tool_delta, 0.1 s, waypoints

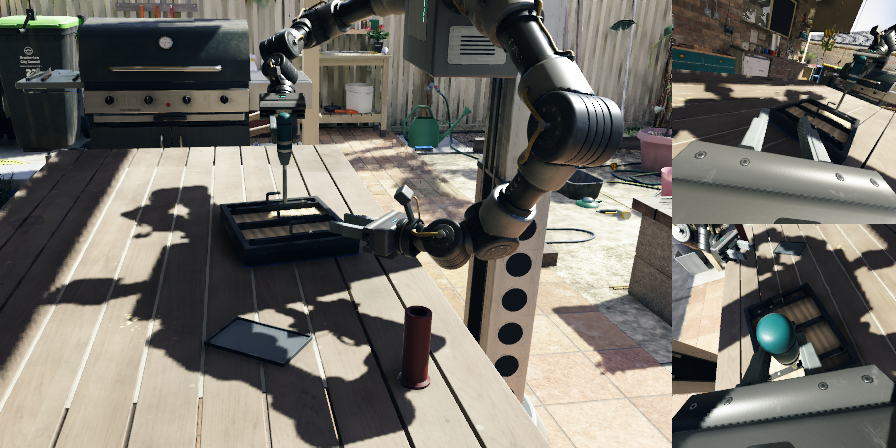R -117 334 1519, 10 64 -76, -99 0 -13, 36. L 20 412 1139, -85 2 53, 53 -1 85, 40. Base. Camera 543, 1 34 94, 100 -2 0

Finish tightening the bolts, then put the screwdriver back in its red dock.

R500501499499500501490 L500500500500501500500 B500500500
